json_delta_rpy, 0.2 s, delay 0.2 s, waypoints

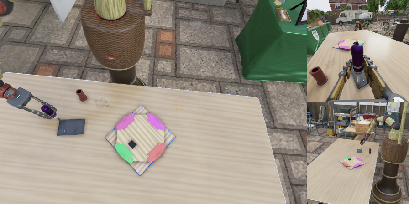R 569 -261 148, 27 89 -36, 96 -29 1, 34. Base. Camera 858 241 959, -45 4 -89, -7 99 8

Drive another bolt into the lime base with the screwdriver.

{"arm": {"position": {"x": 9.1, "y": 11.4, "z": 4.4}, "rotation": {"roll": -4.1, "pitch": 3.1, "yaw": 1.5}, "grip": 0.16}, "base": {"forward": -0.1, "left": -0.3, "turn_left": 0.0}}
